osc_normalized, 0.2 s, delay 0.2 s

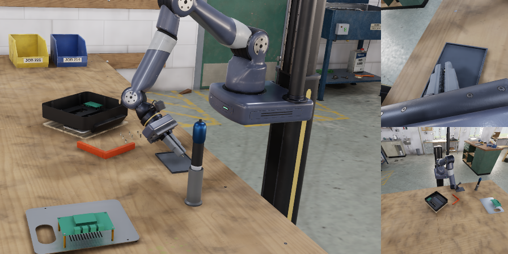R 409 252 35, -49 64 -59, 82 57 -7, 6. Base. Camera 1029 1664 664, -39 -86 -33, -92 39 8

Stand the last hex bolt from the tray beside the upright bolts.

[0.078, -0.185, 0.002, -0.351, -0.118, -0.025, 0.93, 0.000, 0.000, 0.000]
